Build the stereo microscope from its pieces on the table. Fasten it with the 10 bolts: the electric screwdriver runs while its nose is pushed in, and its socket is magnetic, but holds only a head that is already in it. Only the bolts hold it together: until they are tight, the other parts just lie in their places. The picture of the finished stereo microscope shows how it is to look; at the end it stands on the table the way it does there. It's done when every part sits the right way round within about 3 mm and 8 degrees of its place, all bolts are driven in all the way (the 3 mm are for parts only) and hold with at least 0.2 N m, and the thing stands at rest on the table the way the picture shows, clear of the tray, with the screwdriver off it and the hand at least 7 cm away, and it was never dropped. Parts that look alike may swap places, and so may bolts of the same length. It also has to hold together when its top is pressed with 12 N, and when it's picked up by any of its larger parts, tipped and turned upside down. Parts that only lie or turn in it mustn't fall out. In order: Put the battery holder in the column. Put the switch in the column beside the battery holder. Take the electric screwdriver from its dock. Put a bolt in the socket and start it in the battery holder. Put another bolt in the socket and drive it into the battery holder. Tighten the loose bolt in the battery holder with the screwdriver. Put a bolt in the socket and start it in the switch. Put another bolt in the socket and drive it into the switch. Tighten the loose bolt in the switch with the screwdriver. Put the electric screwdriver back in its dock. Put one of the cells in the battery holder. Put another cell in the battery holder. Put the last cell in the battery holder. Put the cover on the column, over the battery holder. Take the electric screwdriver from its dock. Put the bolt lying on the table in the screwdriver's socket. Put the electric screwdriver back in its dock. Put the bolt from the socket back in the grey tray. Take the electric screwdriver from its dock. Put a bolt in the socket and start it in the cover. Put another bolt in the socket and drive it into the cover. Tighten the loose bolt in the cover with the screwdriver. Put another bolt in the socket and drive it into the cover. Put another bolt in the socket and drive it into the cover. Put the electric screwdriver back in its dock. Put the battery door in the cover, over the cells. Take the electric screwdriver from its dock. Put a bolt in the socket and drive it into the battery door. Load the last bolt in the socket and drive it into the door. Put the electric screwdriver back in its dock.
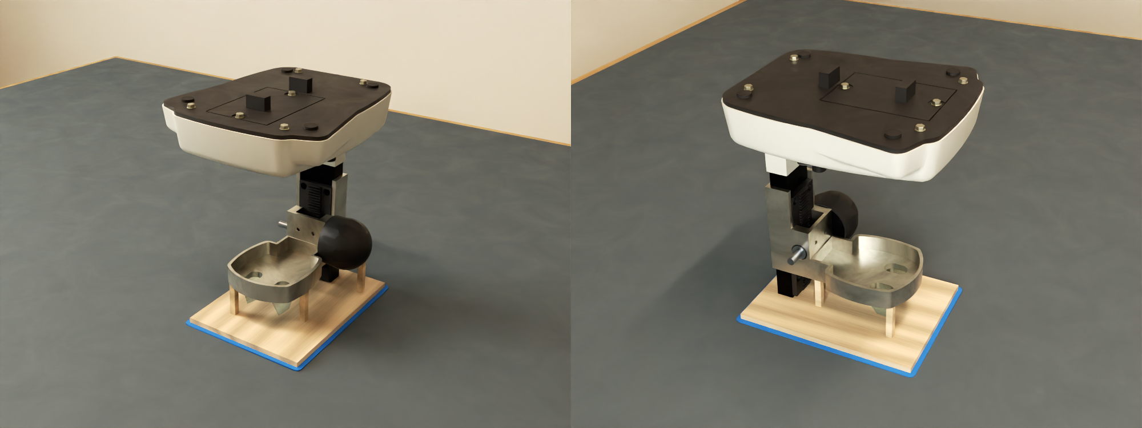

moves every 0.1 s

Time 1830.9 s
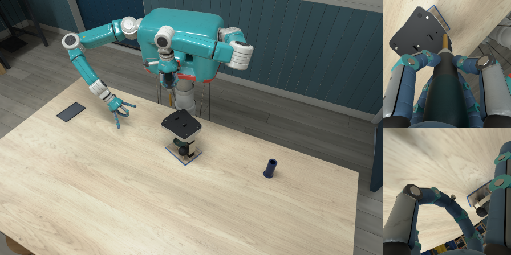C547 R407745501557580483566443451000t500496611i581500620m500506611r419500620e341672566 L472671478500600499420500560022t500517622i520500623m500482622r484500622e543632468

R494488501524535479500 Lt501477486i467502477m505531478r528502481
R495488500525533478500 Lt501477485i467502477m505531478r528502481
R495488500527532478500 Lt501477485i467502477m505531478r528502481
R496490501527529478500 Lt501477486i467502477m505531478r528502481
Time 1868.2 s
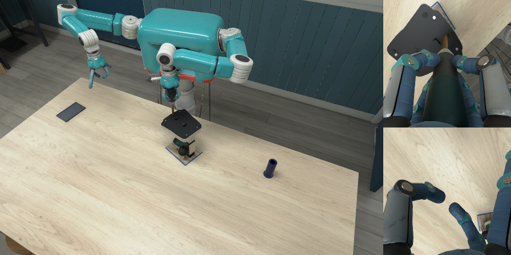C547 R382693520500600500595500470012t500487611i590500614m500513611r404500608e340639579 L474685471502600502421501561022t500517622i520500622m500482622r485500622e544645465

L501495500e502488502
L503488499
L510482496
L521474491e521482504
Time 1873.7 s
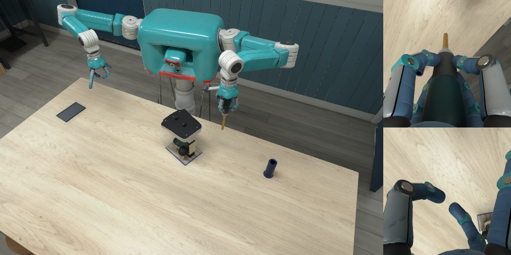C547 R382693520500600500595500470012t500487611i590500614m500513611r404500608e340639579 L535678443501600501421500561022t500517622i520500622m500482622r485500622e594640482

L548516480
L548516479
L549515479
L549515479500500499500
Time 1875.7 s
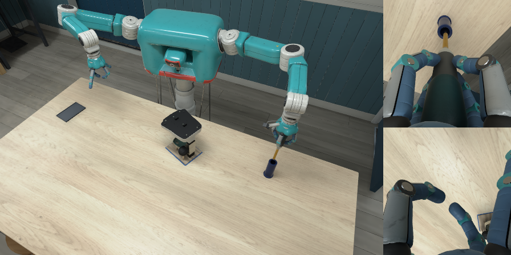C547 R382693520500600500595500470012t500487611i590500614m500513611r404500608e340639579 L589702419503600503421500561022t500517622i520500623m500482622r485500622e604648488

hold
hold
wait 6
L500502501
L501508501499500500500
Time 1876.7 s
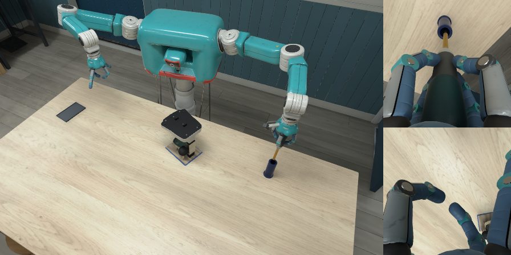C547 R382693520500600500595500470012t500487611i590500614m500513611r404500608e340639579 L589703419503600503421500561022t500517622i520500623m500482622r485500622e604648488

L501515502499500499500
L502518503
L500524502
L499529500
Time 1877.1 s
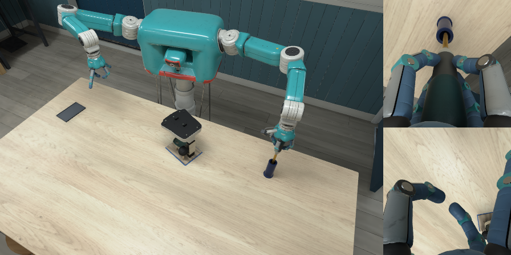C547 R382693520500600500595500470012t500487611i590500614m500513611r404500608e340639579 L589713420504600503421501561022t500517622i520500623m500482622r485500622e605651489

L500531501
L501531502499499500500
L501527503
L500521502
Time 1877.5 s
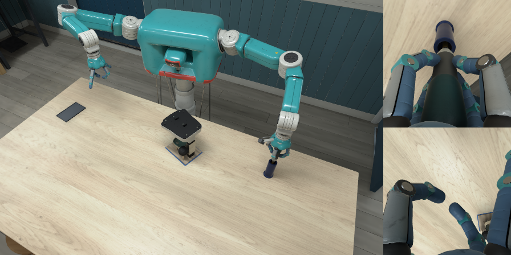C547 R382693520500600500595500470012t500487611i590500614m500513611r404500608e340639579 L590726420504600502420502560022t500517622i520500623m500482622r485500622e604657488

L500515500
L499511500
L499506500m501533476
L501504500
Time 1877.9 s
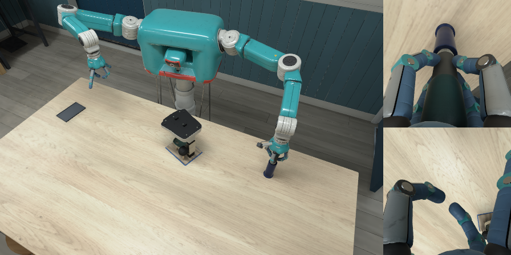C547 R382693520500600500595500470012t500487611i590500614m500513611r404500608e340639579 L589732420504600502420502560022t500517622i520500623m500482622r485500622e604660487

L501502500
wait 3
Lm501533476
L500500500t500487494i480500490m500520489r518500490
Lt500499499i498500499m500502499r502500499
Lt500501500i501500500m500499500r499500500
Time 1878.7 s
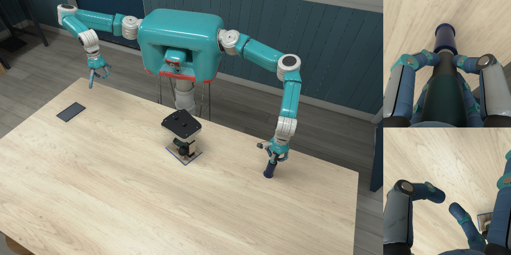C547 R382693520500600500595500470012t500487611i590500614m500513611r404500608e340639579 L590733420504600502420502560025t500519623i521500623m500481623r484500623e603660487

Lt500502500i502500500m500498500r498500500
Lt500503500i503500500m500497500r497500500
Lt500507500i507500500m500493500r490500500
Lt500517500i515500500m500485500r479500500
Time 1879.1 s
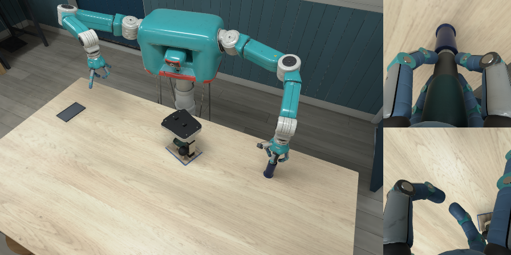C547 R382693520500600500595500470012t500487611i590500614m500513611r404500608e340639579 L589733419504600502420502560035t500524623i526500623m500476623r478500623e603660487

Lt500523500i522500500m500478500r474500500
Lt500521500i521500500m500478500r476500500
Lr485500500
Lt500506500
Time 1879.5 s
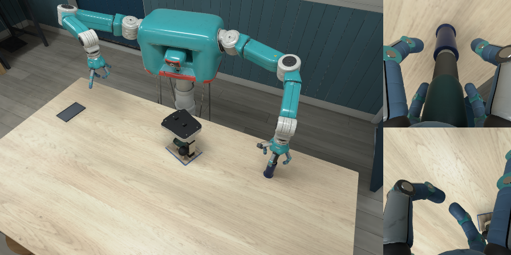C547 R382693520500600500595500470012t500487611i590500614m500513611r404500608e340639579 L589733419504600502420502560079t500547623i547500623m500454623r453500623e603660487

Lm500496500
hold
Lt500501500
hold
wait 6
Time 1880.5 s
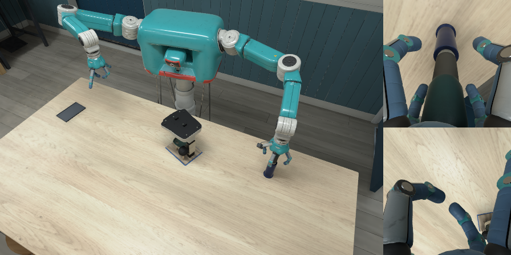C547 R382693520500600500595500470012t500487611i590500614m500513611r404500608e340639579 L589733419504600502420502560084t500549623i549500623m500452623r452500623e603660487

L500496501
L500491502
L500481501
L500472501
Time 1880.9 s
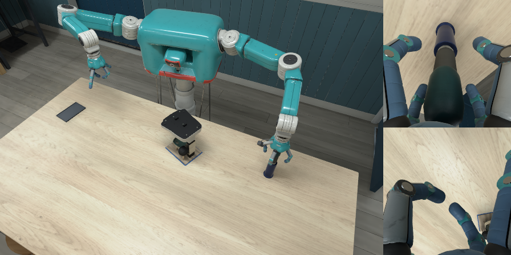C547 R382693520500600500595500470012t500487611i590500614m500513611r404500608e340639579 L589729420504600502420502560084t500549623i549500623m500452623r452500623e604659487

L499467501
L499466501
L500466502
L499467503
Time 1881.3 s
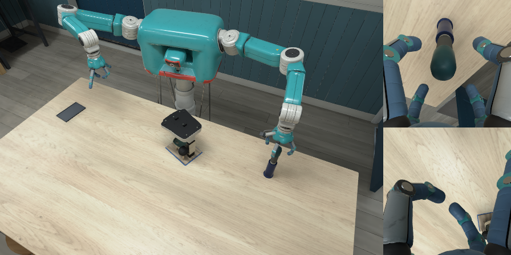C547 R382693520500600500595500470012t500487611i590500614m500513611r404500608e340639579 L589714420504600502420502560084t500549623i549500623m500452623r452500623e605653489

L492469509500499500500
L483472518500497500500
L474477527500495501500
L466483535500493501500
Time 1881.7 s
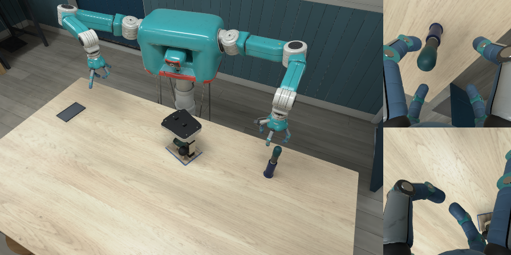C547 R382693520500600500595500470012t500487611i590500614m500513611r404500608e340639579 L582704427503600502418502557084t500549623i549500623m500452623r452500623e608647493

L462486540500492501500e509485515
L462486541499492501500
L463486541499492501500
L465488541500492501500
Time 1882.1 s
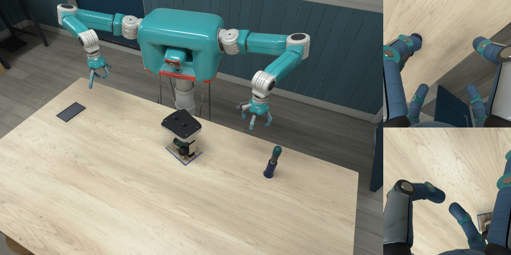C547 R382693520500600500595500470012t500487611i590500614m500513611r404500608e340639579 L566699444502600500412502547084t500549623i549500623m500452623r452500623e612642499

L464489540500492501500
L461489540500492501500
L460490539500493501500
L463491537500493501500
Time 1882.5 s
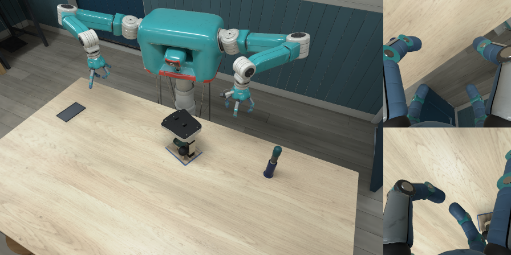C547 R382693520500600500595500470012t500487611i590500614m500513611r404500608e340639579 L547695463502600499406502535084t500549623i549500623m500452623r452500623e611640499

L471492531500494501500
L481493522500495501500
L489495512
L496497505
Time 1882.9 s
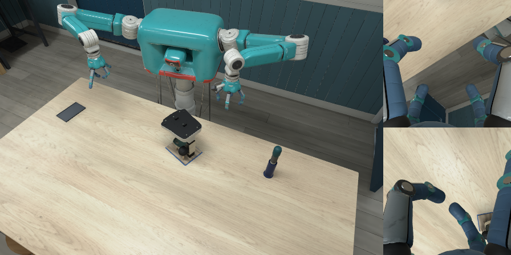C547 R382693520500600500595500470012t500487611i590500614m500513611r404500608e340639579 L540693471501600499404501530084t500549623i549500623m500452623r452500623e608640495

hold
hold
hold
hold
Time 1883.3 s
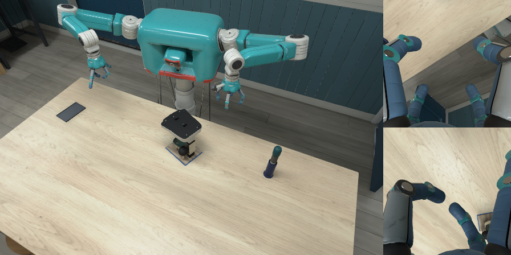C547 R382693520500600500595500470012t500487611i590500614m500513611r404500608e340639579 L539692471501600499405501530084t500549623i549500623m500452623r452500623e608640495

hold
hold
hold
hold
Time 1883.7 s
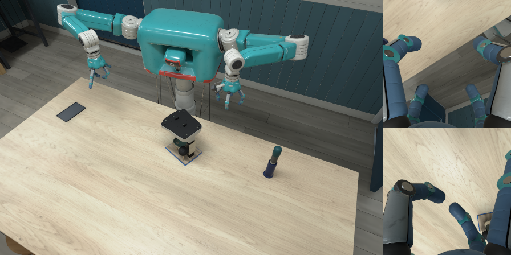C547 R382693520500600500595500470012t500487611i590500614m500513611r404500608e340639579 L539693471501600499405501530084t500549623i549500623m500452623r452500623e608640495

done
